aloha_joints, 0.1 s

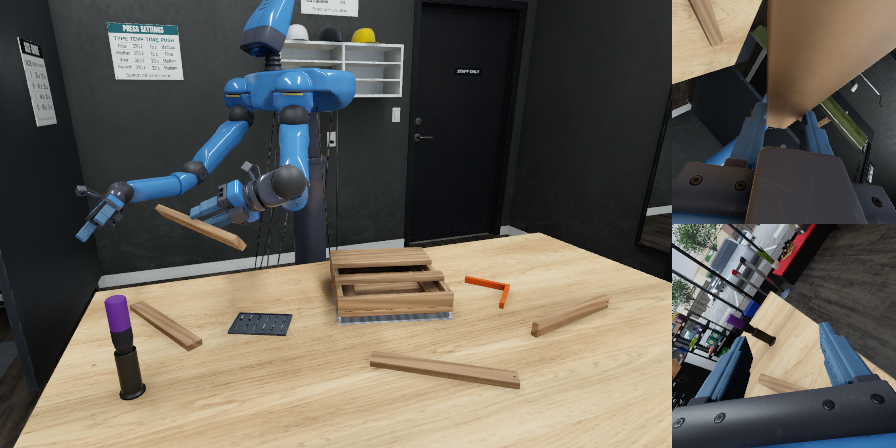R joints -24 50 44 63 -37 155, 762 226 983, 52 82 -22, 57 -53 -63, 70. L joints 56 54 57 71 -106 50, 577 597 1060, 69 -62 -39, 61 19 77, 37. Torso joints 587. Base. Camera 873 1474 1317, -59 -75 -30, -79 62 -1
[0.984, 0.939, 1.002, 1.241, -1.846, 0.875, 0.39, -0.428, 0.878, 0.761, 1.094, -0.643, 2.697, 0.75, 0.587, 0.000, 0.000, 0.000]

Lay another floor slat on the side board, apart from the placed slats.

[1.040, 1.011, 0.951, 1.128, -1.882, 0.682, 0.28, -0.427, 0.877, 0.764, 1.092, -0.644, 2.699, 0.75, 0.587, 0.000, 0.000, 0.000]
